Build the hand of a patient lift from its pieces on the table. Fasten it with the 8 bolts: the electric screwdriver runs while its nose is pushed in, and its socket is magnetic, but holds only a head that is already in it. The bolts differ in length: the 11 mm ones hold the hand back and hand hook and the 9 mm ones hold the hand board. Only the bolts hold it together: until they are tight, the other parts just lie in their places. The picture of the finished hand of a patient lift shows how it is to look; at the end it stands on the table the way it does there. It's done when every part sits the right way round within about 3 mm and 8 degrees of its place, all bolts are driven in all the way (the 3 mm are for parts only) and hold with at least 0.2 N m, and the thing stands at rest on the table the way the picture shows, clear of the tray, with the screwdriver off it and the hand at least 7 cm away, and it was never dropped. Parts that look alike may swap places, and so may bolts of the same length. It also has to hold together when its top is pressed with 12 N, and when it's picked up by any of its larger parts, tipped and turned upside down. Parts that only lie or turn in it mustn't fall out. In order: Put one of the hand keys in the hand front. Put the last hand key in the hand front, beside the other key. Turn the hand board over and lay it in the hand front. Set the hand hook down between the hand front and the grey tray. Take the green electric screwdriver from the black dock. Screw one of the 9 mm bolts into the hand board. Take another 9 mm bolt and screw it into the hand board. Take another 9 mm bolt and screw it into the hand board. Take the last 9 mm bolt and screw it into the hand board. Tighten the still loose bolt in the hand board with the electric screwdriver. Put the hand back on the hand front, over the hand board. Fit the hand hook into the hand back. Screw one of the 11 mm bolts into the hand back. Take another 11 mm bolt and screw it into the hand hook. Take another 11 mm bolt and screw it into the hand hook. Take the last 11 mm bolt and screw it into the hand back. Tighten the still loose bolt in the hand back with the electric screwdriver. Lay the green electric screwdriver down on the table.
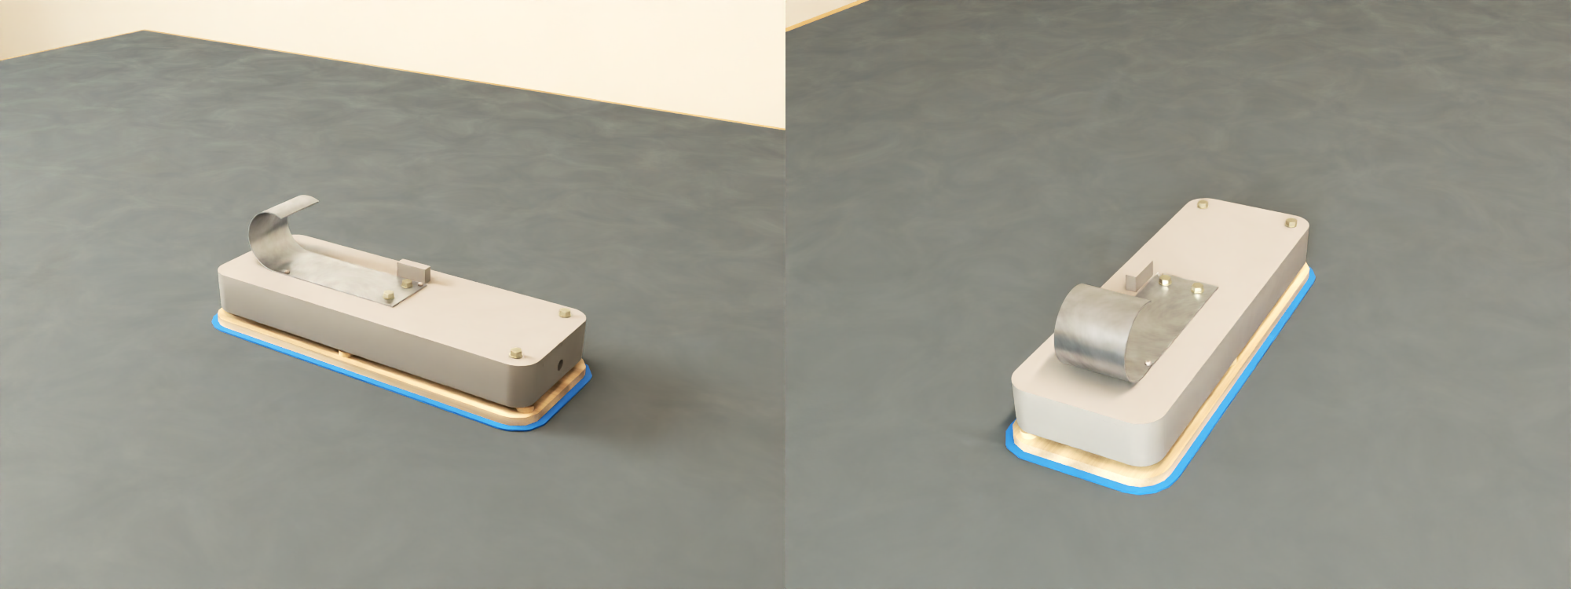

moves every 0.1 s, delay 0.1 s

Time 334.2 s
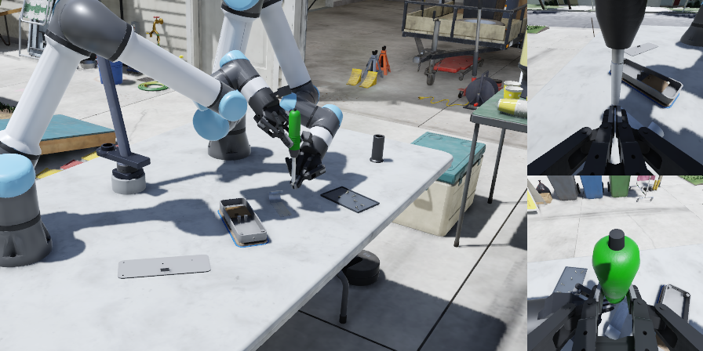C523 R525634624559561447433500425032 L528667626461544419410499544002

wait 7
R500501500500499500500
R500500500500497500500
R500500500500493500500
R500500499500489500500
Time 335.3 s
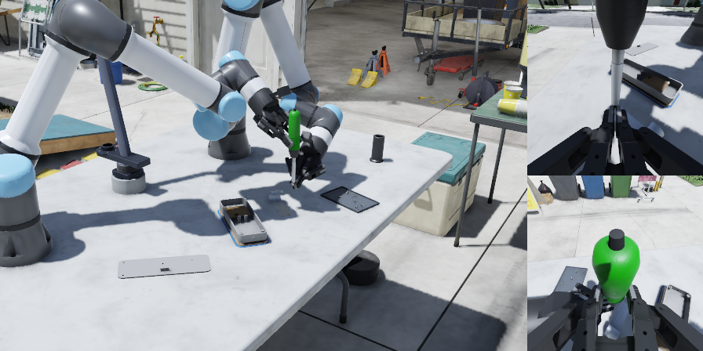C523 R525634624560561448435500424032 L528667626461544419410499544002

R500500499500486500500
R500501499500483500500
R500501499500481500500 L501499500
R500500498500481500500
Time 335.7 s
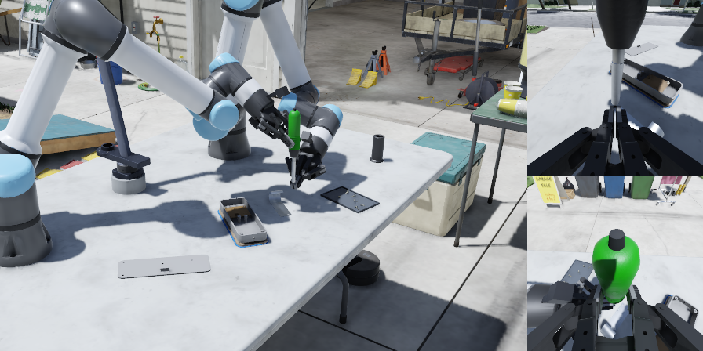C523 R525634624570561462452500412032 L528667626461544419410499543002

R501501499500481501500
R500501499500481501500
R500501499500481500500
R500501499500481501500
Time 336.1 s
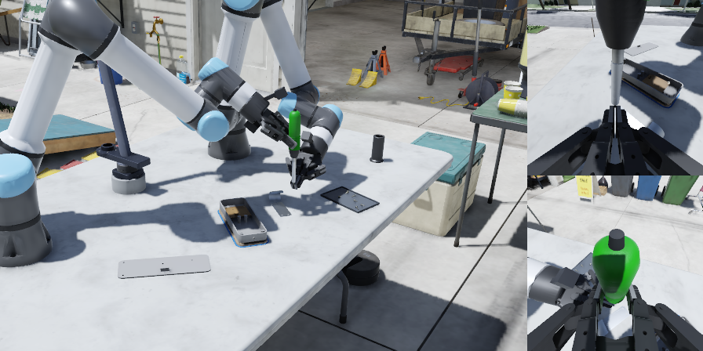C523 R525634623578560483479499402032 L528667626461544419410500543002

R501500499500481501500
R501500499500482501500
R500499498500481500500
R500499498500481500500
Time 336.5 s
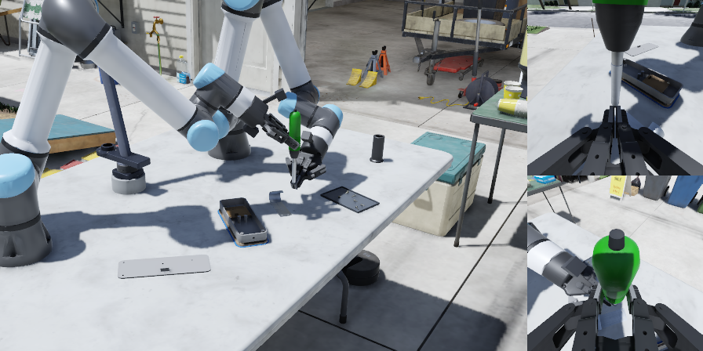C523 R525634623579561505508499400032 L528667626461543419410500543002

R501500498500483500500
R501499499500486500500
R501499499499491500500
hold
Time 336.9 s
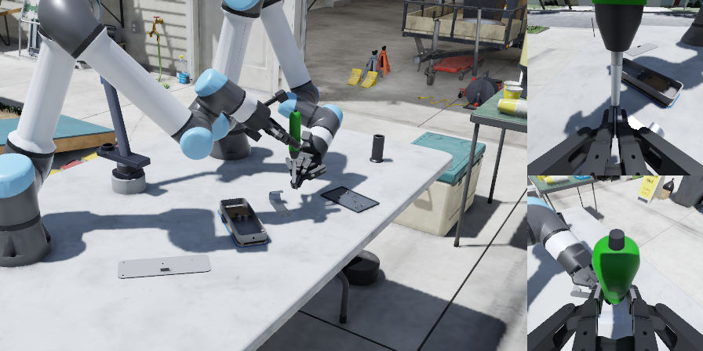C523 R525635623575561525533499405032 L528667626461543419410500543002

R500500499500502500500
R500500500500507500500
R500500500499508500500
R500500500499507500500
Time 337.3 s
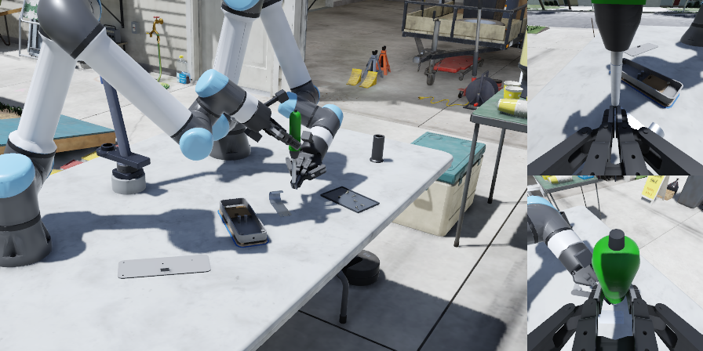C523 R525635623575561525532499405032 L528667626461543419410500544002

R500500500500505500500
R500499500
R500499500499501500500
hold
